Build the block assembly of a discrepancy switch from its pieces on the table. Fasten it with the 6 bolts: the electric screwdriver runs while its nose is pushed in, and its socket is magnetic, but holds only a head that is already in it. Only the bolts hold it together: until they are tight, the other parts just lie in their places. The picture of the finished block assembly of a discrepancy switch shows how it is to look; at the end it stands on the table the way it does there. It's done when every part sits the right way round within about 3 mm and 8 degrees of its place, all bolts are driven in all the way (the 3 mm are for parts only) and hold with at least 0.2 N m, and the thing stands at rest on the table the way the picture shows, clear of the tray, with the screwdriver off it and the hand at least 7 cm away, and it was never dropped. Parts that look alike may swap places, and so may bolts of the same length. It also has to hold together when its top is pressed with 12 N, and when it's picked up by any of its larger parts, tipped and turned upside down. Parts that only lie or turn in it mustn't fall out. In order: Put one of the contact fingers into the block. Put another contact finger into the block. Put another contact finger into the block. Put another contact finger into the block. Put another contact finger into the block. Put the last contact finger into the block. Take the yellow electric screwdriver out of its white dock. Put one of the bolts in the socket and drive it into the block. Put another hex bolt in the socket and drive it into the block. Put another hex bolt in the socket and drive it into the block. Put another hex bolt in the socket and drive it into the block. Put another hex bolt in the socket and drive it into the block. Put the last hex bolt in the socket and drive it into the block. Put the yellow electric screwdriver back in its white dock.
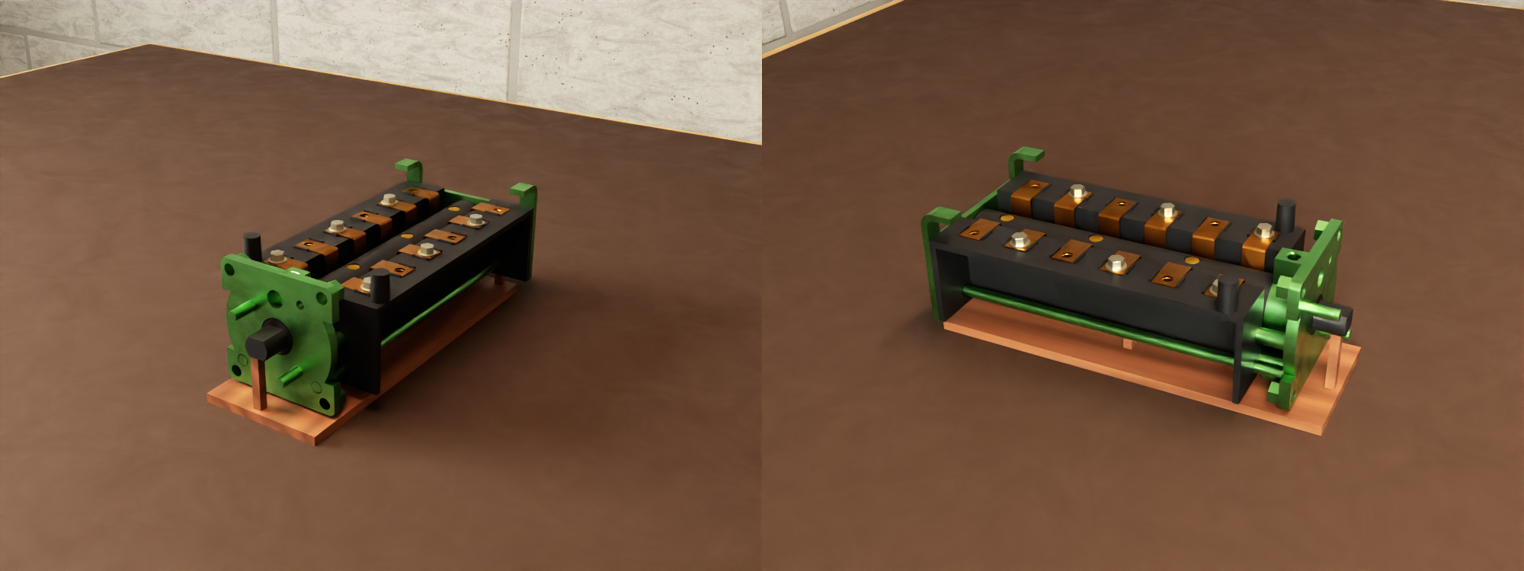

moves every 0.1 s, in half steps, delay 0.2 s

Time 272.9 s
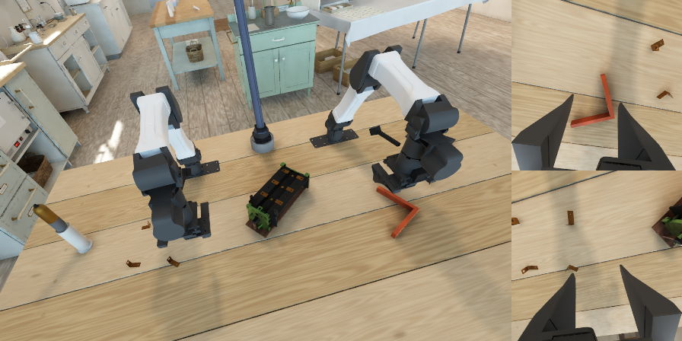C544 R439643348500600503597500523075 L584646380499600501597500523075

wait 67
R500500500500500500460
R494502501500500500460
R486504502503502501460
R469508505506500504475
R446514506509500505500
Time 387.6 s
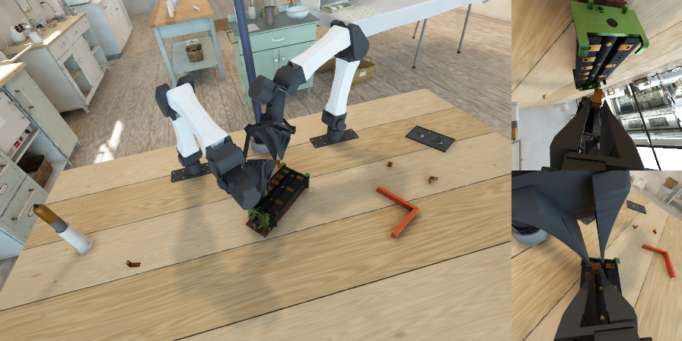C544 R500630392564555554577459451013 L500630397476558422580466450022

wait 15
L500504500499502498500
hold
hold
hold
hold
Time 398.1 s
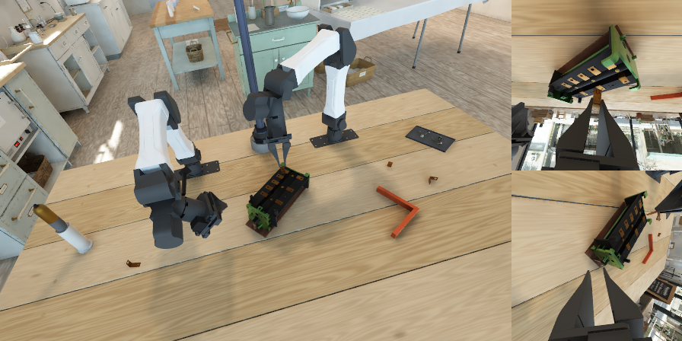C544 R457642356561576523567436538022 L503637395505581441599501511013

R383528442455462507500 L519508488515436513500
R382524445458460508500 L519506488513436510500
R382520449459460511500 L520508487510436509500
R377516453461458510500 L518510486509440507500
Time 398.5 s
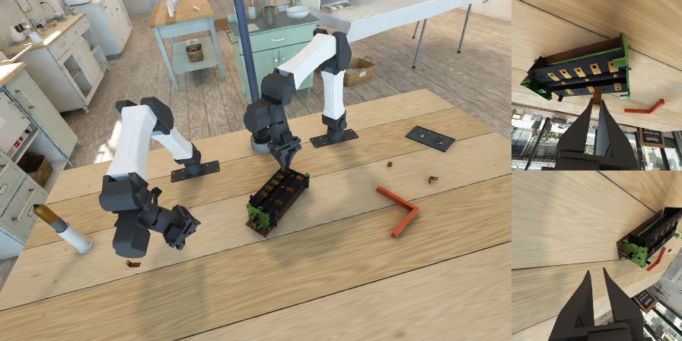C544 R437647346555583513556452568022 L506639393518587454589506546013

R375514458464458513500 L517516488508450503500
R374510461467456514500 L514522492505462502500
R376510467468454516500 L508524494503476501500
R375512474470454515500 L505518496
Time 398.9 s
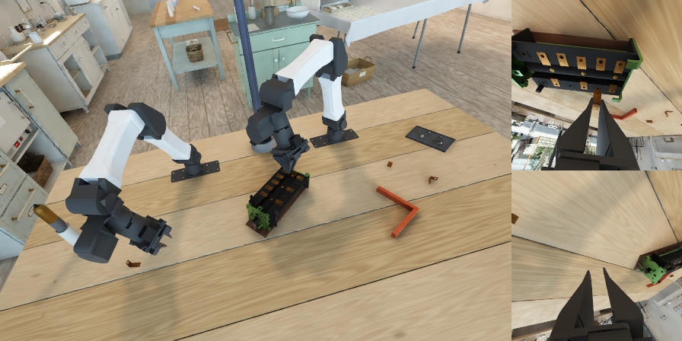C544 R417650338547588505539474588022 L509641391528590466569506573013

R376512482474454516500 L504512498
R381514488479454516500
R402516490482460514500
R430522495489470509500
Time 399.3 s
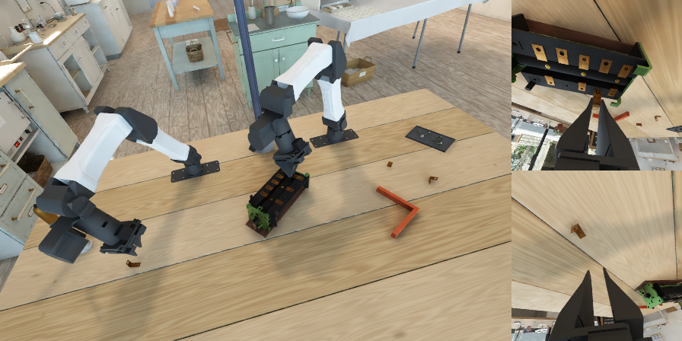C544 R396651334537593501515493599022 L510643390530590468563506577013

R457524497495482504500
R478520499
R491514500
hold
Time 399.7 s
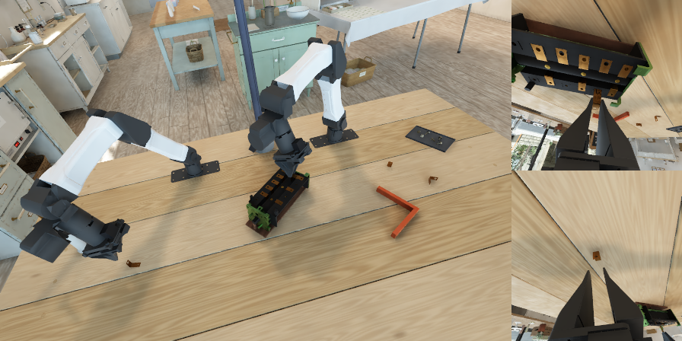C544 R385655333532595500498500600022 L510643390530590468563506577013

R496506502
hold
hold
hold
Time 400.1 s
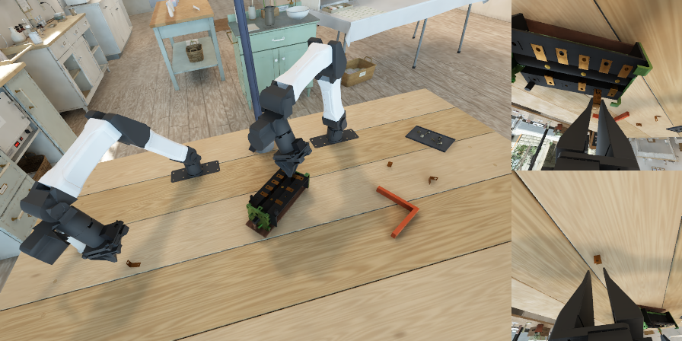C544 R384655333532595500498500600022 L510643390530590468563506577013

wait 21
L502508499
L502514499501500502500
L502520499
L500524500
L500522500
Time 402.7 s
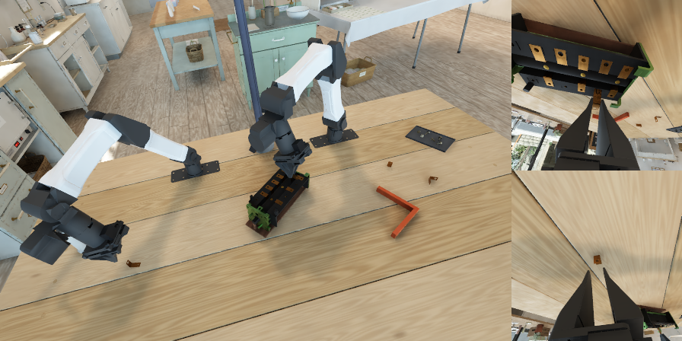C544 R384655333533595501498500600022 L510645390530590469563506577013

L500522500
L500524500500502500500
L500522500
L502516499
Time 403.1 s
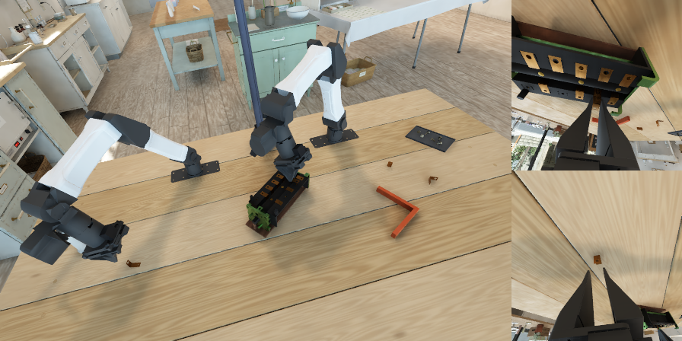C544 R384655333533595501498500600022 L510649390529590468564506577013

L502512499
hold
L503506501
hold
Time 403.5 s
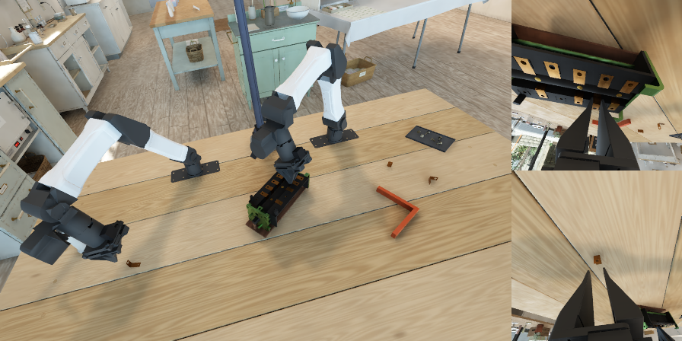C544 R384655333533595501498500600022 L509651390529590468564507577013

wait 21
L500502500
L500500500500500500508
hold
L499500498
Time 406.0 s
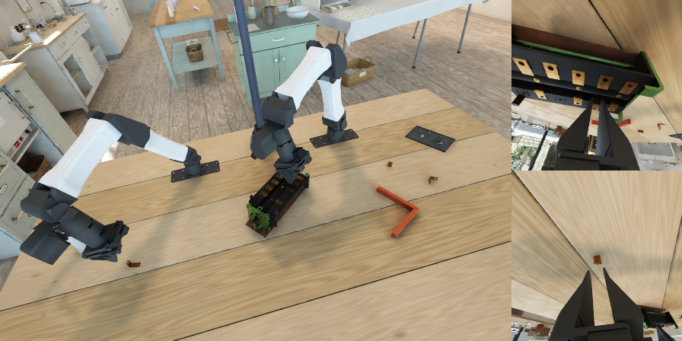C544 R384655333533595501498500600022 L510651390529590468564507577013

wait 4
L500494500498500501500
L500490500
L498484501497500503500
L494480502
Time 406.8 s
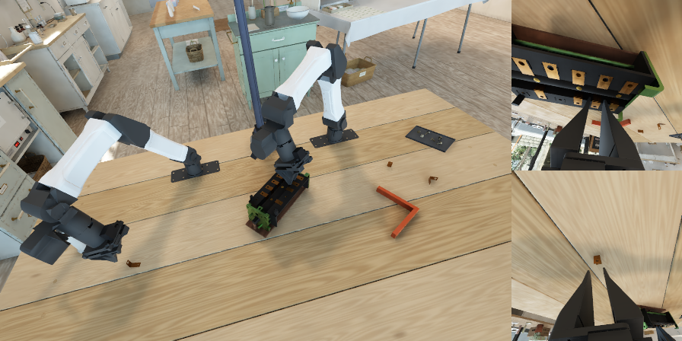C544 R384655333533595501498500600022 L509651390529590468564507577021

L490468507
L486458513
L486458513
L489468509
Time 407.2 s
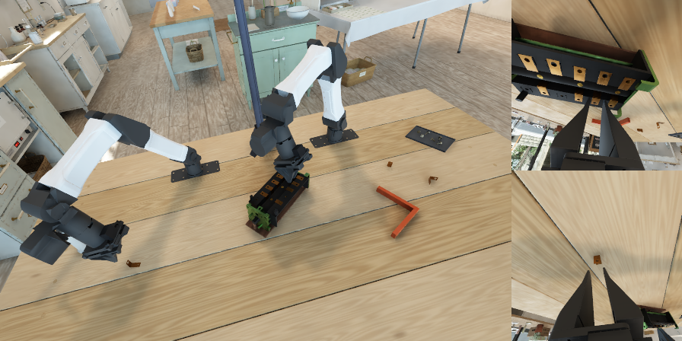C544 R384655333533595501498500600022 L508647391528590467564508577021

L493480505500500500500
L494486502
hold
hold
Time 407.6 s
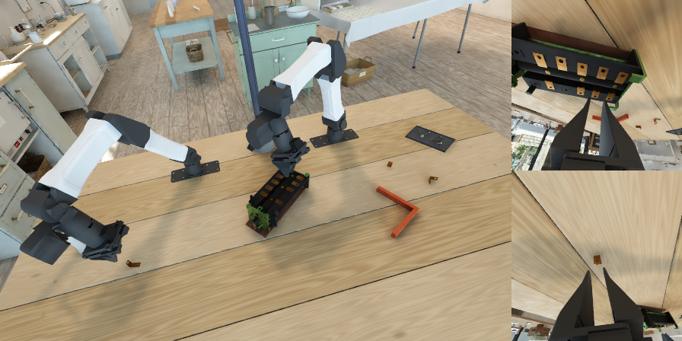C544 R384655333533595501498500600022 L507643392528590467564508577021

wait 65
R498506501
R498508501
R501514502
R509522500503498501500
R512532502
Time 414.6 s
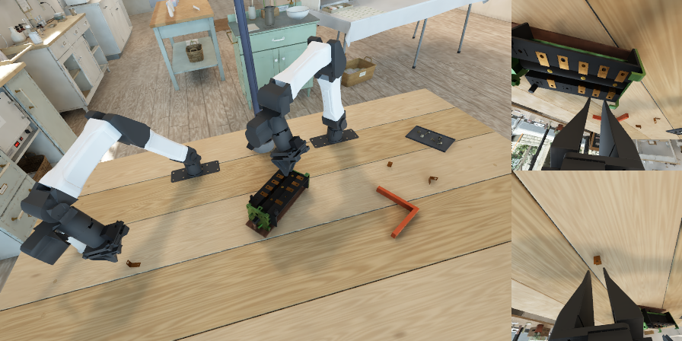C544 R385656333533595501497500600022 L507643392528590467564508577021

R514536503
R514538503
R512534502
R509524500500500500500
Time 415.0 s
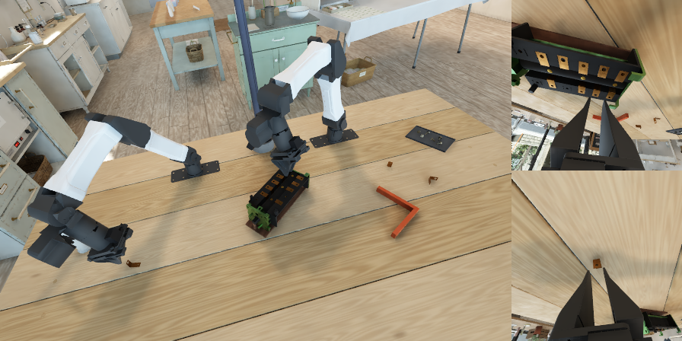C544 R386661333532595502497499600022 L507643392528590467564508577021

hold
R504508500
hold
hold
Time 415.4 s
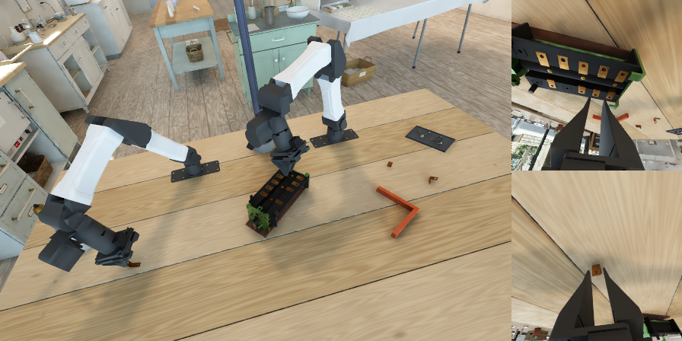C544 R387665333532595502497499600022 L507643392528590467564508577021

hold
R502500499
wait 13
R500500500500500500497
hold
R502500499500500500497
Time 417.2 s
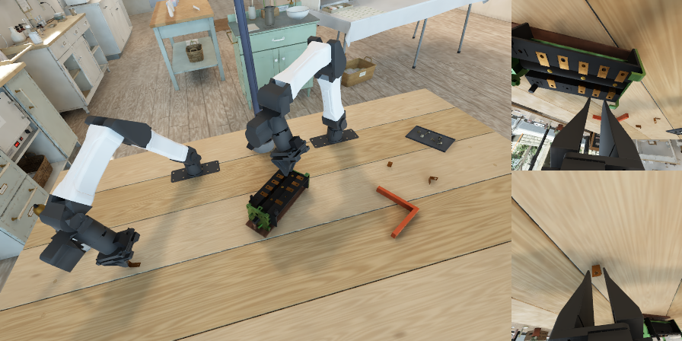C544 R387665333532595502497499600019 L507643392528590467564508577021

hold
R502500499500500500497
hold
R502500499500500500497
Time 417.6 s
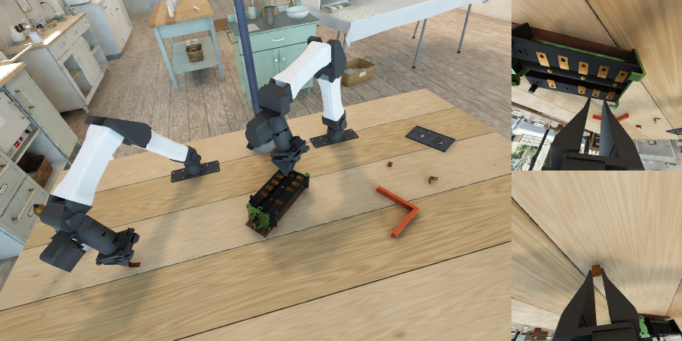C544 R387665333532595502497499600013 L507643392528590467564508577021

hold
R500500500500500500497
hold
R498500501500500500497
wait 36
L498500501500500500505
R500496500 L499498503500504500500
R501490497 L496496506497508499497
R503478497 L494492511497520497500
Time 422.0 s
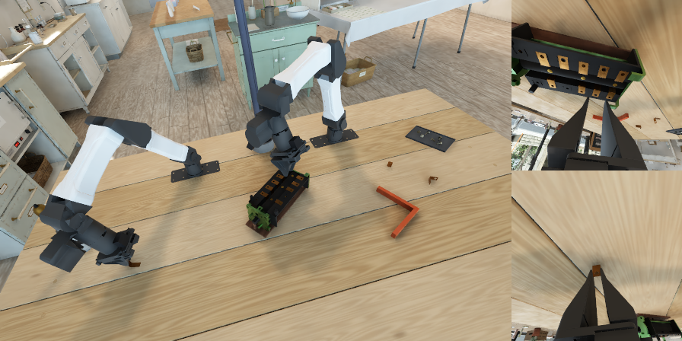C544 R388665333532595502497499600013 L507643392528590467564508576026

R509464496499504498500 L491486519494534496500
R525454498501510497500 L489478524492548492500
R548448501504518494500 L486474528489558490500
R577450506509528492500 L485472531486564489500
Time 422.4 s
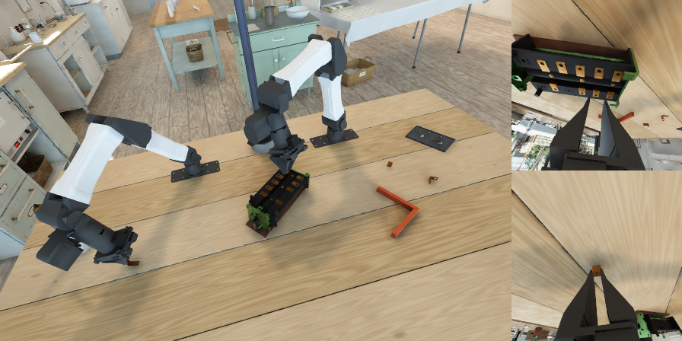C544 R389661333533594502499498600013 L505641395524589461576508564023

R601458513514536487500 L487472530485566487500
R616462515516542487500 L489470529485564485500
R622464519520544485500 L490468526482564484500
R623466527524544485500 L492468527481564482500
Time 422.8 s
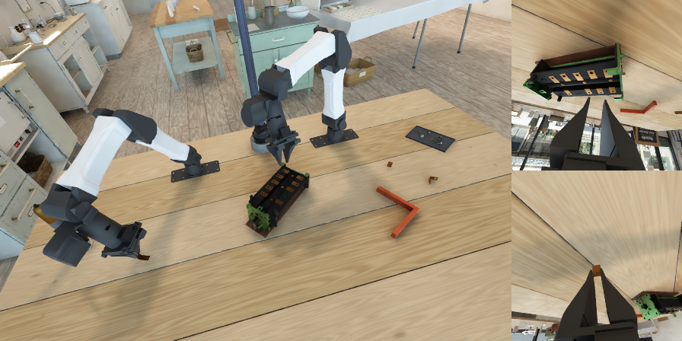C544 R404654334539592502517491598013 L503636400513584447595505531023

R622470534526542484500 L494468527479562481500
R621472543529542485500 L496466526478562479500
R618472547531540486500 L498466525475560478500
R616470550534540487500 L499466522474558476500
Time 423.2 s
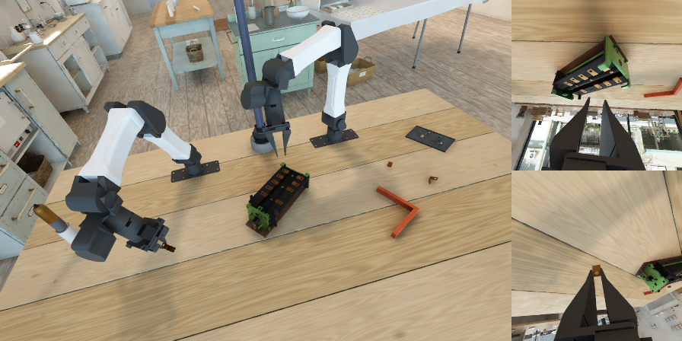C544 R425649339548588504540474588013 L502631405500576435600496494023

R616470552536538488500 L499466522473558477500
R614472555539538490500 L500466520473556477500
R612472556542536491500 L500470515471550478500
R610472563544536492500 L500480504474540481500
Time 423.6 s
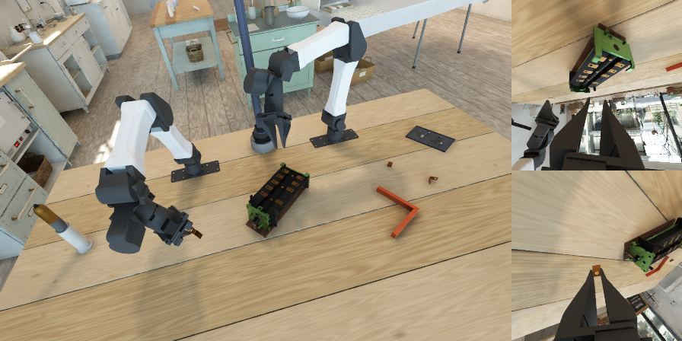C544 R444645347555583510556454569013 L502625408485566426591479463023

R608470568545534493500 L499492494483528486500
R606468574548534494500 L499502487
R604466573551532497500 L498506490497508497500
R599466577555532500500
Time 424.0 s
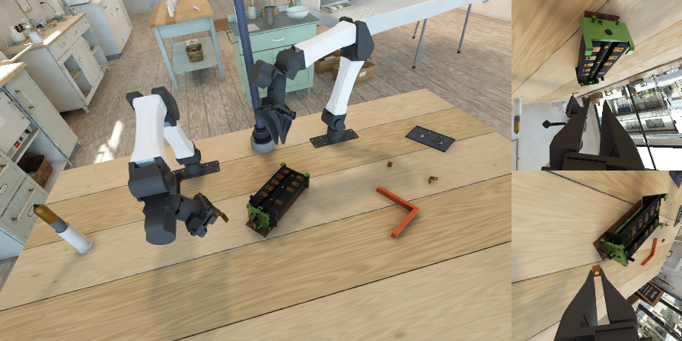C544 R463640358562576519565437542013 L502623408477559423580466450023

R595468578556530504500
R590468581557530506500
R583470581559528509500
R578472579559526511500
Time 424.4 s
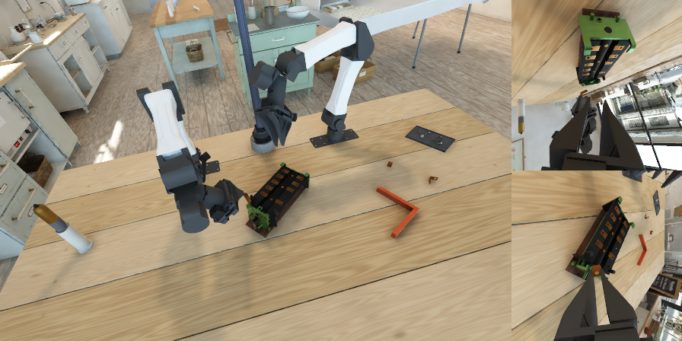C544 R479635371565569531571430507013 L501623407476559422579465450023

R573476577558524514500
R570478574557522516500
R563480571556518519500
R555482561549516518500
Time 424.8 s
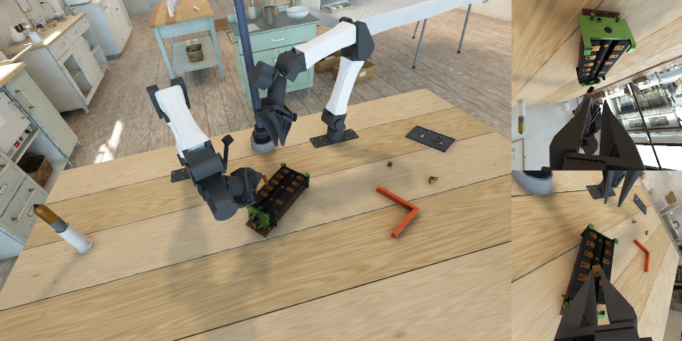C544 R492632384566561544575439473013 L501623407476559422579465450023

R543486549539512516500
R528492534526508510500
R515494520516504506500
R507496510
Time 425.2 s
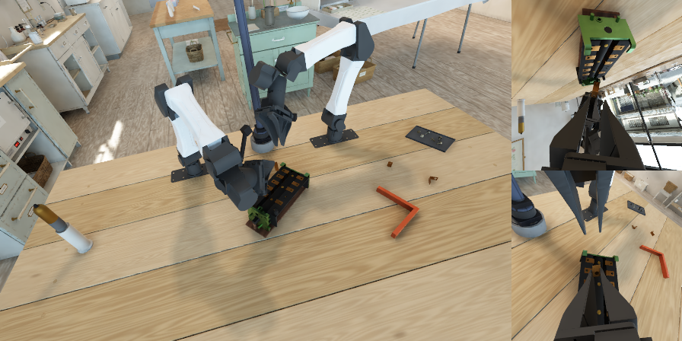C544 R499629392564555554577456453013 L501623407477559422579465450023

hold
hold
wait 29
L501502497
L500506496
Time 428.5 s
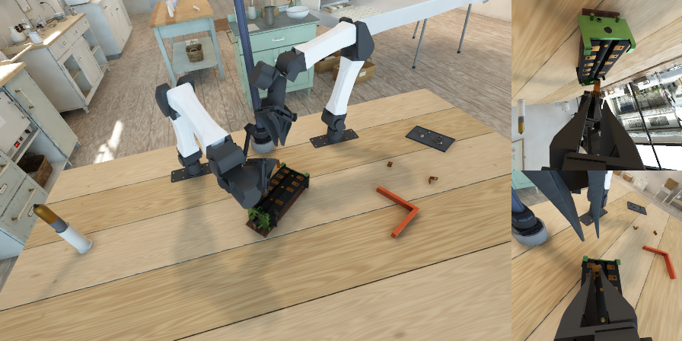C544 R500629393564554555577459452013 L501623407477559422579465450023

L497510488
L493516479
L490522467
L490528463499500498500
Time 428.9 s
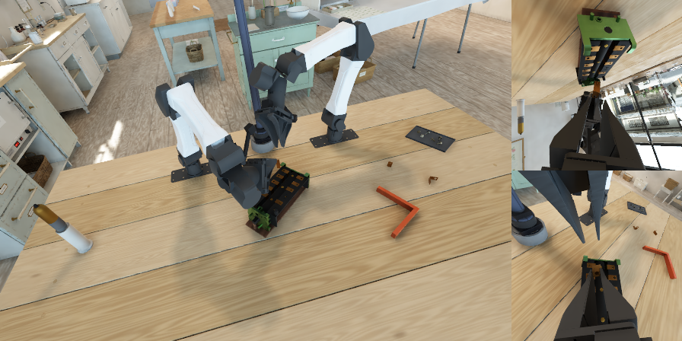C544 R500629393564554555577459452013 L501624405476558422579466450023

L493528464
L495526469
L496520476500500500500
L496514482
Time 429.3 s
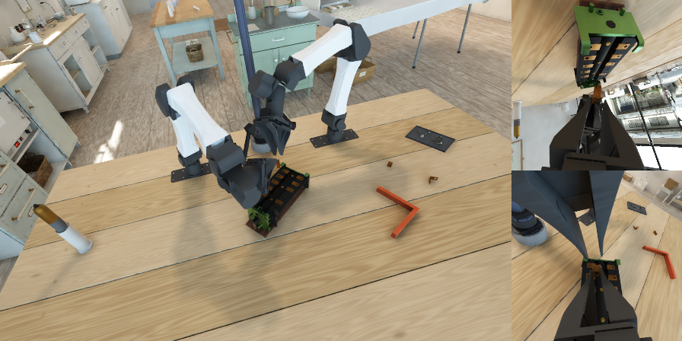C544 R500629393564554555577459452013 L500628400477558422579465450023

hold
hold
hold
hold
